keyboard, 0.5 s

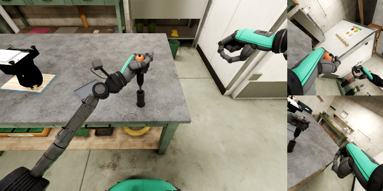R 281 245 386, -25 91 34, -53 -42 74, 0, tips 17 41 106, 20 52 107, 7 45 64, -10 42 58, -21 41 52. L 46 256 378, 99 -12 1, 2 13 -99, 0, tips 36 -64 103, 20 -37 69, 6 -35 68, -9 -32 63, -22 -33 59. Base. Camera 530, 0 77 64, 100 0 0

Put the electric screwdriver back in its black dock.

L> f48 little -2 0 0
